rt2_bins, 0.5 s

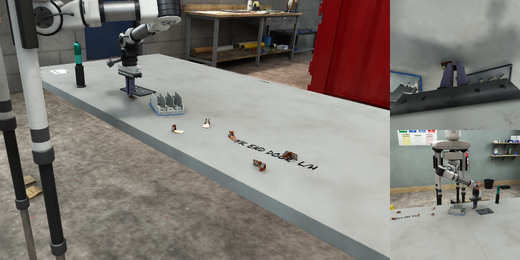R 613 131 787, 0 -1 -100, -1 100 -1, 9. Base. Camera -194 -1081 1210, 65 65 -38, 72 -70 4

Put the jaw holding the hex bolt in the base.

0 127 100 181 129 128 113 255 128 128 128
